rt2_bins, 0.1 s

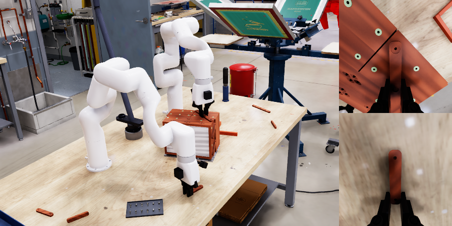R 572 -300 26, 0 0 -100, 96 -26 0, 16. L 439 55 220, 0 -1 -100, 49 87 -1, 16. Camera 1299 -1315 907, -57 73 -39, 80 59 -7

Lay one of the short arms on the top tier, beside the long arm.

0 128 128 134 128 128 128 255 128 128 128 128 128 128 217
